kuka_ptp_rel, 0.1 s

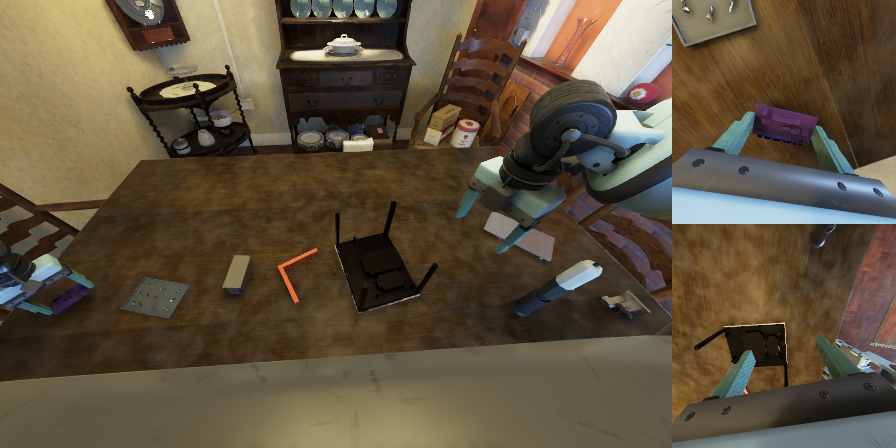R joints 101 64 -72 121 -87 101 125, 399 -301 292, 0 0 -100, -93 -38 0, 85. L joints 88 65 -104 42 109 -63 23, 428 692 47, 0 0 -100, -76 65 0, 79. Torso joints 471. Base. Camera 147 -5 626, 64 -4 -77, -6 -100 0

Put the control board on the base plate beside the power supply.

L: PTP_REL {A1 0.15, A2 0.13, A3 0.00, A4 0.20, A5 -0.13, A6 -0.09, A7 0.11}
L: GRIP(73.6)
